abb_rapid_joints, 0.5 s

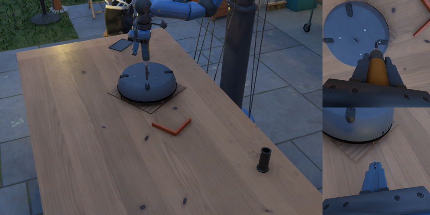R joints 21 -3 71 54 -62 60, 470 -195 848, 49 58 -65, 87 -37 32, 2. L joints -9 26 80 0 -107 -28, 580 139 1029, -1 1 -100, 60 80 0, 34. Torso joints 845. Base. Camera 1331 1519 1855, -42 -69 -59, -85 52 -1
T_ROB_R: MoveAbsJ [21.3,-2.8,71.4,54.2,-62.5,59.8], vmax, fine, tool0;
T_ROB_R: g_MoveTo 1.8;
T_ROB_L: MoveAbsJ [-8.7,26.1,80.2,-0.3,-106.7,-28.4], vmax, fine, tool0;
T_ROB_L: g_MoveTo 33.8;
Set_torso [844.7];
Set_base [0.0,0.0,0.0];

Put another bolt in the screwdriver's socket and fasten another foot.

T_ROB_R: MoveAbsJ [14.4,-2.6,67.5,65.6,-60.3,77.4], vmax, fine, tool0;
T_ROB_R: g_MoveTo 0.0;
T_ROB_L: MoveAbsJ [-8.7,26.0,80.5,-0.3,-106.9,-28.4], vmax, fine, tool0;
T_ROB_L: g_MoveTo 22.1;
